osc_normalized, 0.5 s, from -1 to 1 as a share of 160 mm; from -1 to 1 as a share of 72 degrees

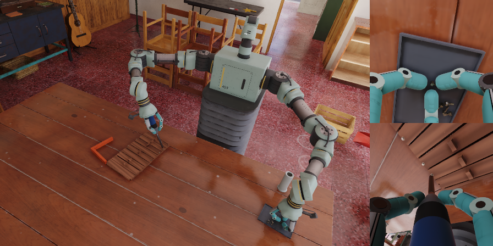R 460 -278 125, 6 45 -89, -96 -22 -18, 21, tips 0 -18 146, 17 9 146, -17 8 146. L 569 443 7, 0 0 -100, 82 57 0, 14, tips 0 15 132, 13 -7 133, -13 -7 133. Base. Camera 1290 244 997, -71 -30 -64, -45 89 8

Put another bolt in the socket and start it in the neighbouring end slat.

[0.000, 0.000, 0.000, 0.000, 0.000, 0.000, 0.91, 0.000, 0.000, 0.000, 0.000, 0.000, 0.000, 0.000, 0.000, 0.000, 0.039, -0.018, 0.125, -0.003, -0.003, 0.599, 0.81, 0.000, 0.000, 0.000, 0.000, 0.000, 0.000, 0.000, 0.000, 0.000, 0.000, 0.000, 0.000]
